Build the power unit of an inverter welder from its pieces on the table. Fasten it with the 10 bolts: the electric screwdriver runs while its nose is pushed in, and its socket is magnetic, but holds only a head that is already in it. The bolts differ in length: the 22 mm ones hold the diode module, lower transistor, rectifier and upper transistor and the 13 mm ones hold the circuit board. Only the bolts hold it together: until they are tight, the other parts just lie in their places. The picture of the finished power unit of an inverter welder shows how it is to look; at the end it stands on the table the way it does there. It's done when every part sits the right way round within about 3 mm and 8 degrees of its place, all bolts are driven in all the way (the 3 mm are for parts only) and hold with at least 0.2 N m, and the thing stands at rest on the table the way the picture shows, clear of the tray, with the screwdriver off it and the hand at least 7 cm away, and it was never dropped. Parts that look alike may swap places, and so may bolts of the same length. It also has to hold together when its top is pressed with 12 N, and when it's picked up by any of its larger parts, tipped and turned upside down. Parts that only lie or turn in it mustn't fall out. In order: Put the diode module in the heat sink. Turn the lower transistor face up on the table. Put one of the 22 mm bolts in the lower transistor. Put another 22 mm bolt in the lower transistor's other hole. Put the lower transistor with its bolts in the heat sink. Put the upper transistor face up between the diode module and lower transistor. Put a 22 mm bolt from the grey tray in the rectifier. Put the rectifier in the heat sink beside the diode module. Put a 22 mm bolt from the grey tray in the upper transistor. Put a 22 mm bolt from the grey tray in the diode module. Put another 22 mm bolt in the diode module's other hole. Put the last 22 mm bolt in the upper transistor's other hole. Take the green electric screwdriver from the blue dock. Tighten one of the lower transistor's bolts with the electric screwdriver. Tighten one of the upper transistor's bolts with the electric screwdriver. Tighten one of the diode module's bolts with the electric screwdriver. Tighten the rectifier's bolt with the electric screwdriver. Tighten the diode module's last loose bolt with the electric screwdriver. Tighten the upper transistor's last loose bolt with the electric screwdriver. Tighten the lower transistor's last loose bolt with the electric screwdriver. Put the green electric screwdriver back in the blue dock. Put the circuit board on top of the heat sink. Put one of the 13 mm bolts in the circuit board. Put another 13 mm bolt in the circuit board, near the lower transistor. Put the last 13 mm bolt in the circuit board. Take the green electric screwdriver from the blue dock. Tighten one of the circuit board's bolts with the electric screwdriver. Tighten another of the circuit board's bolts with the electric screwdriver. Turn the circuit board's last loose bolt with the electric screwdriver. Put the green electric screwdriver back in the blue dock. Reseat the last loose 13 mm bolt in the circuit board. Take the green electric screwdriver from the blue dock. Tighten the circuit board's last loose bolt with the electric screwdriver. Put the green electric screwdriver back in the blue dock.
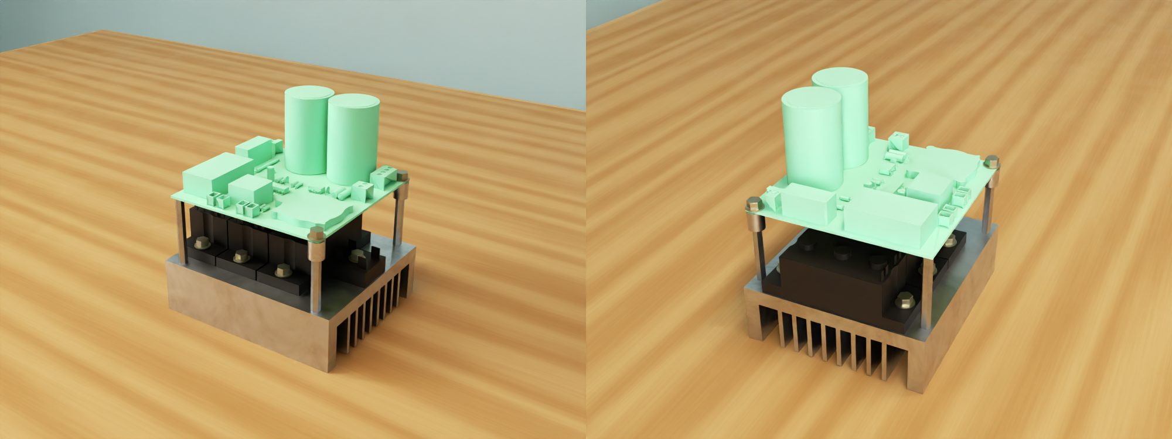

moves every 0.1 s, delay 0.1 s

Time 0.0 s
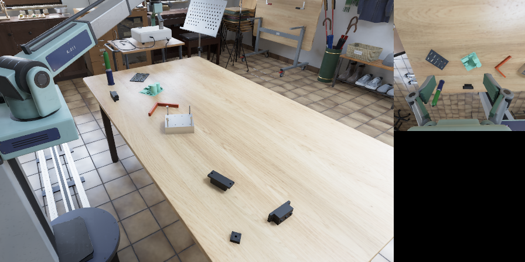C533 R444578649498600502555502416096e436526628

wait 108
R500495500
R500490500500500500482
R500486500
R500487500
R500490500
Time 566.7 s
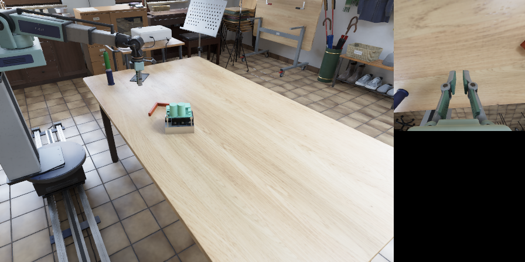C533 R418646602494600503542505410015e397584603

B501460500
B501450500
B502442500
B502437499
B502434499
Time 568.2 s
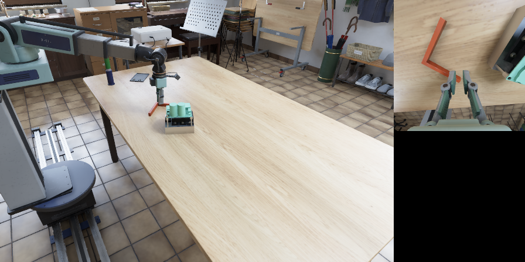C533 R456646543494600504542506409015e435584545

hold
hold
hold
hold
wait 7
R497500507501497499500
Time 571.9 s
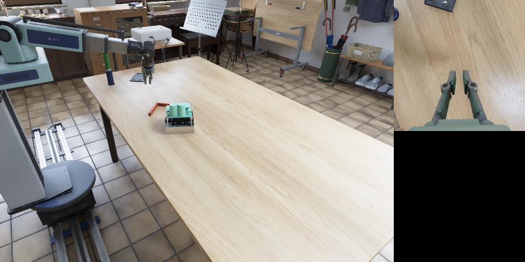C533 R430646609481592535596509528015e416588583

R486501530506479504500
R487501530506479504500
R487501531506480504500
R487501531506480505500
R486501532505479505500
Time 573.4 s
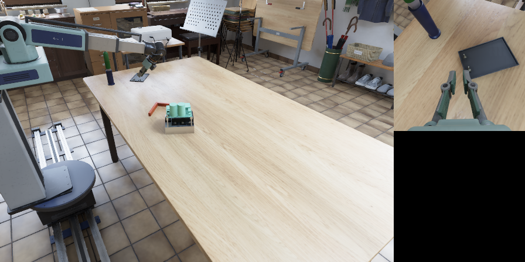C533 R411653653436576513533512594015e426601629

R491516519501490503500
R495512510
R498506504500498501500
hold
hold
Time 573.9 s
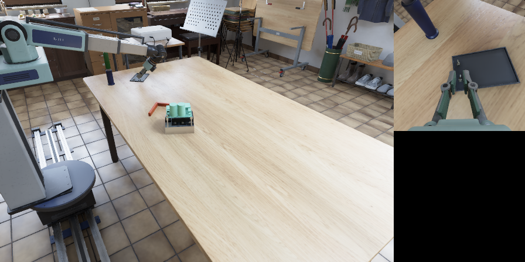C533 R408658659432573506521512597015e426607641

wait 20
R500501500
R501503500
R501505500
R501506500
R500507500
R500507500
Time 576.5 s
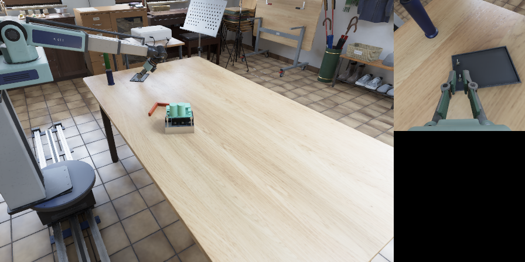C533 R408659659432573506521512597015e426609641

R500507500
hold
hold
hold
hold
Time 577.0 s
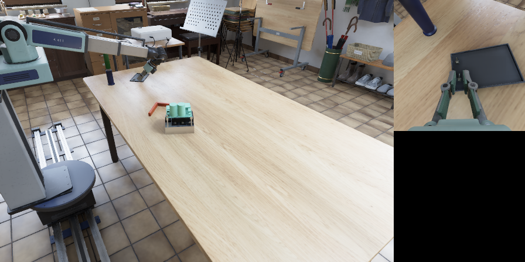C533 R408661659432573506521512597015e426611641

hold
hold
hold
hold
R500500500500500500493
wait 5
R500500500500500500496
R500500500500500500504
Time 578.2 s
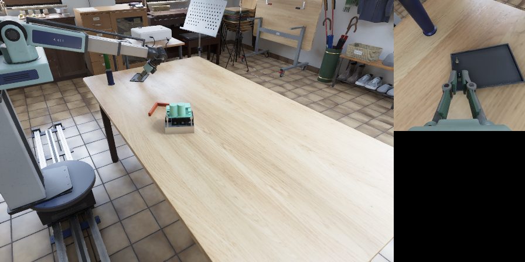C533 R408661659432573506521512597011e426611641

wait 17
R500499500
R501490500
R503478499500501500500
R512467493500503499500
R523461485500507498500
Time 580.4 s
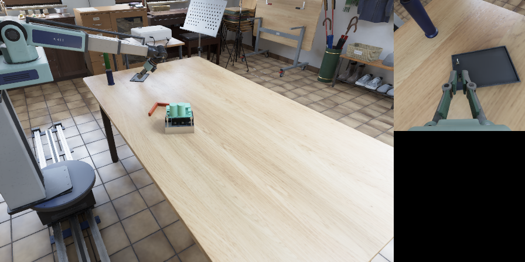C533 R409657659432573506522512597011e427608641

R532459478499510497500
R537459474499512496500
R539461472499513496500
R540462470499514495500
R539467468498517495500
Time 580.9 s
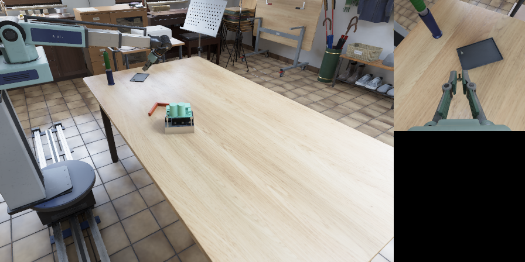C533 R423640649437576516537512592011e434592630

R536472467497519494500
R532479468497520494500
R528484470496520494500
R526488472496521494500
R524491472495521494500
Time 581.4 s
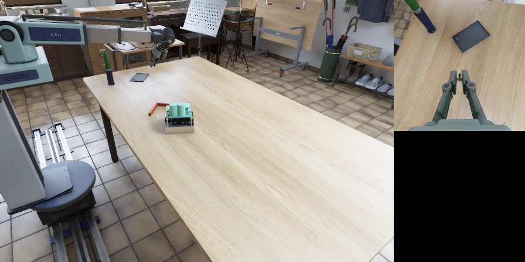C533 R437630636450582528562511578011e441580612

R522493472495521495500
R520495472495521495500
R518497473495521495500
R517498473495521495500
R516499473494521496500
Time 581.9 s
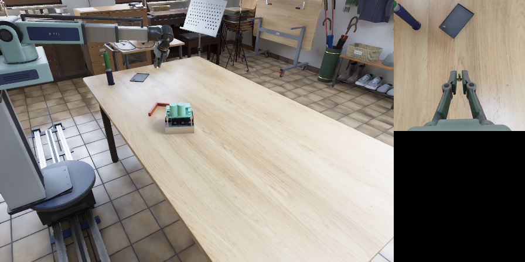C533 R445627624466587535583511555011e440574598

R516499473494521496500
R516500474494521497500
R516501473493521497500
R516501472493521497500
R515500472493521498500
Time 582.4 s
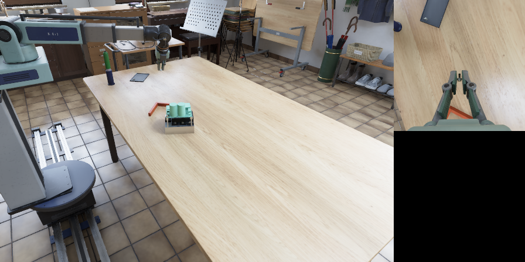C533 R452627612481592535596510526011e437572588

R515499472493521498500
R515499472493521499500
R516500472493521499500
R516500472493522500500
R516500473493522500500
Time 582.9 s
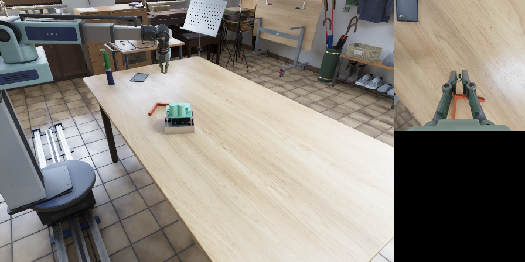C533 R458627600493595530599509494011e436570580

R515500473492521501500
R515500474492521501500
R514500473493521501500
R514501473493521502500
R514501473493521502500
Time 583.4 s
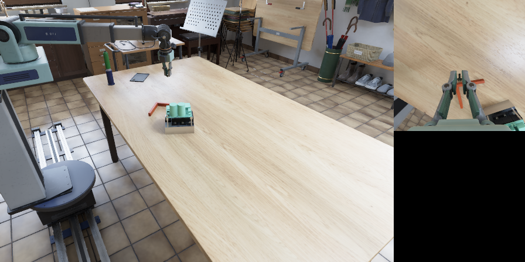C533 R464626588499598521593508463011e438569575

R515500474493521503500
R516500474493521503500
R516499474494521504500
R516499474494521504500
R516499474494522504500
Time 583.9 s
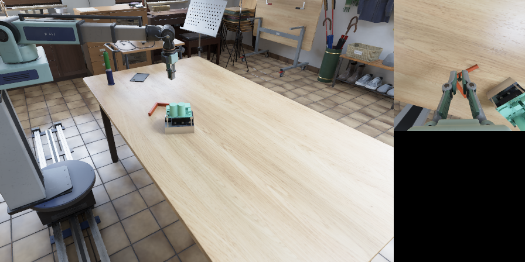C533 R470626577500599511577508436011e444568571

R515500473495522504500
R515500473495521505500
R515500473495521505500
R515499473495521506500
R514499472496521506500
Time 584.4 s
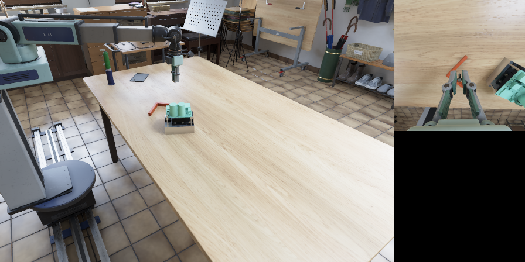C533 R476626566495600505552507415011e453567565

R514499472497521506500
R514500473497521506500
R514500473497522507500
R513501473497522507500
R513501473498521507500
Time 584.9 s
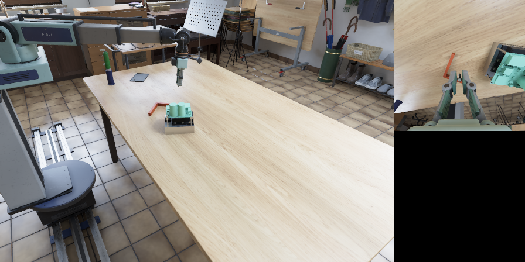C533 R481626555487599503523506403011e463568556

R513501473498521507500
R515500473499521507500
R516500473499521507500
R517500473500522507500
R516500474501522507500
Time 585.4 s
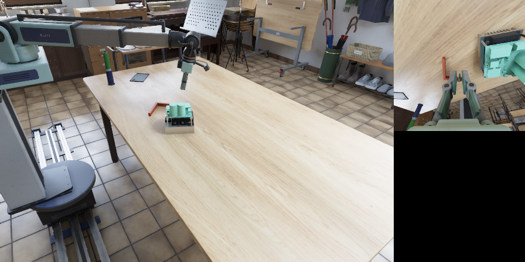C533 R487626544478597506492505400011e474569544

R515500475501522507500
R514500475501521507500
R514501475502521507500
R513501475502521507500
R513501474503521506500
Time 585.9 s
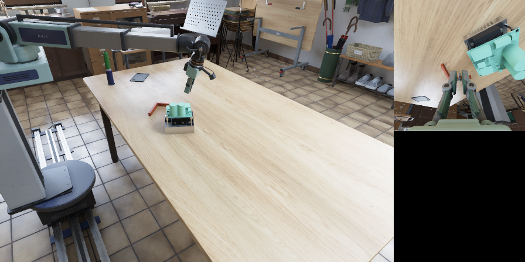C533 R493626534472595516461504408011e485570530

R513501472503521506500
R512501471503522506500
R511501468504522506500
R510502467504522506500
R509504464504522505500
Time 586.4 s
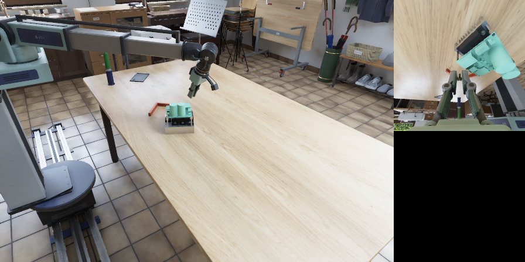C533 R498626522471591530434503425011e492572513

R507507459505521505500
R503509455505521505500
R499512451505520504500
R497515451505519503500
R497519463504514502500
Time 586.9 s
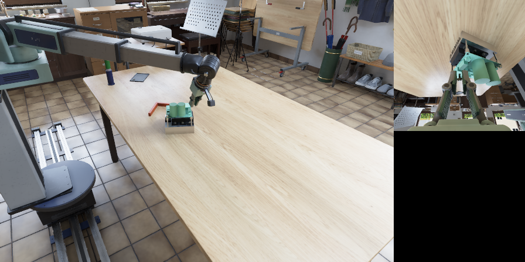C533 R500629504476586544414502449011e492577489

R498521478
R500516492
R500509499
R500503500499500500500
hold
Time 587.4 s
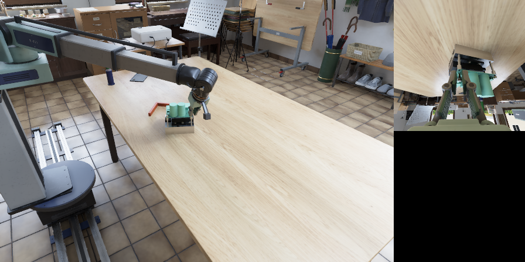C533 R499636497479585549409502458011e490584478

hold
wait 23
R500502501
R499503502
R499505502
R499506502
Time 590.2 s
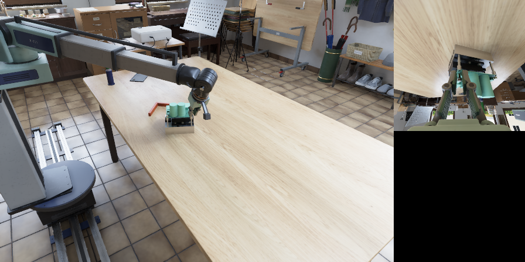C533 R499636497479585548409502458011e490585478

R500507501499500500500
R500507501
R500506500
R500506500
R500505500
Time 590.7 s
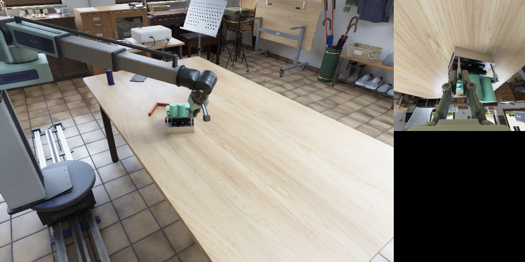C533 R499639498479585548409502458011e490587479

R500504500
R500503500
hold
hold
hold
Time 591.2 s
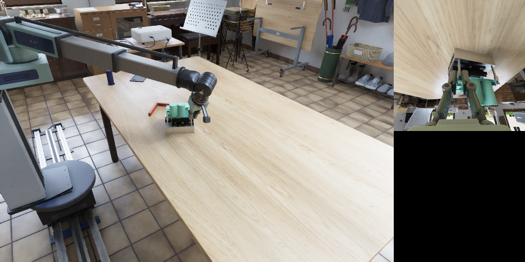C533 R499640498479585548409502458011e490588479

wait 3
R499501500
hold
R499501499
hold
R500501499
R501501500
hold
R501501501
R500501501
hold
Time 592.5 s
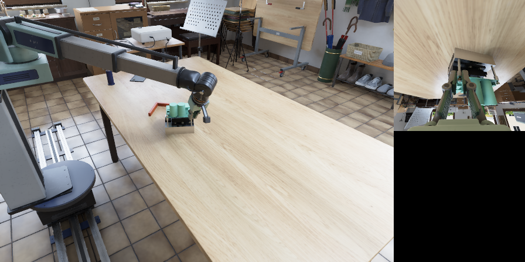C533 R499640498479585548409502458011e490588479

R499501501
hold
R498501500
hold
R499501500
hold
R500501500
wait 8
R500500501
hold
hold
hold
hold
R500500501500500500514
R500500501500500500504
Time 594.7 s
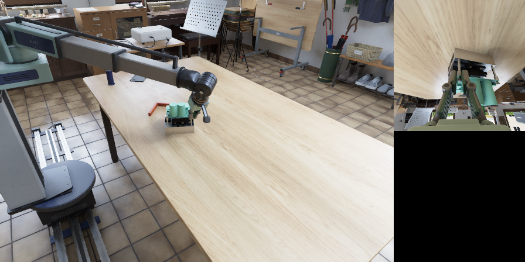C533 R499640498479586548409502458011e490588479

hold
hold
hold
hold
hold
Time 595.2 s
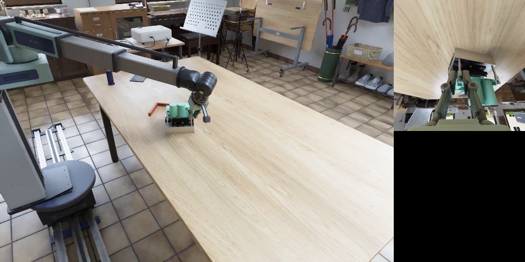C533 R499640498479586548409502458015e490588479

hold
hold
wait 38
R500497499
R502488496
R505477496500499500500
